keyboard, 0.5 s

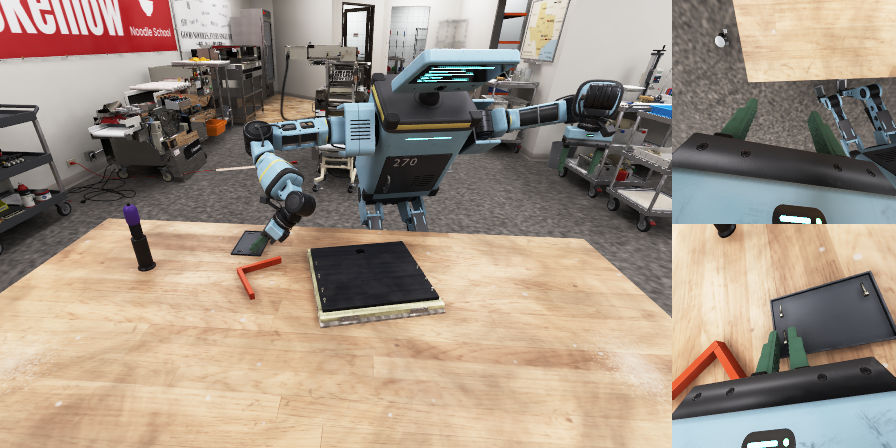R -247 570 914, -71 70 -2, 6 10 99, 13. L 742 337 1013, 0 100 0, -94 0 33, 71. Base. Camera 594, 0 47 88, 100 -1 0

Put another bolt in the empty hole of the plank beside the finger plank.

R> d1 f6
